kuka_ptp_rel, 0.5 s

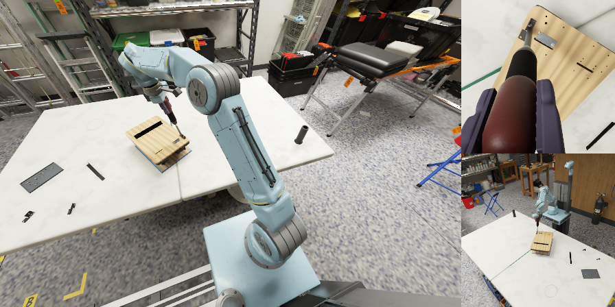R joints -14 40 22 62 -53 103 -68, 610 228 282, -1 -15 -99, -95 32 -4, 34. Torso joints 452. Base. Camera 11 159 673, 59 -21 -78, -34 -94 0

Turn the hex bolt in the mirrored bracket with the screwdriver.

GRIP(25.0)
